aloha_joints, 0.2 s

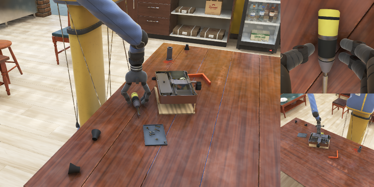R joints 68 72 -120 115 -44 -25 96, 423 -478 30, -1 2 -100, 88 47 0, 50, tips 0 -37 177, 15 35 178, -15 35 178. Torso joints 925. Base. Camera 869 -1639 757, -30 82 -48, 94 35 1
[1.183, 1.249, -2.088, 1.999, -0.769, -0.429, 1.678, 0.33, 0.000, -0.037, 0.177, 0.015, 0.035, 0.178, -0.015, 0.035, 0.178, 0.925, 0.000, 0.000, 0.000]

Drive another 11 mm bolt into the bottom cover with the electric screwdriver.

[1.178, 1.248, -2.088, 1.996, -0.764, -0.430, 1.675, 0.29, 0.000, -0.032, 0.175, 0.015, 0.032, 0.178, -0.015, 0.032, 0.178, 0.925, 0.000, 0.000, 0.000]
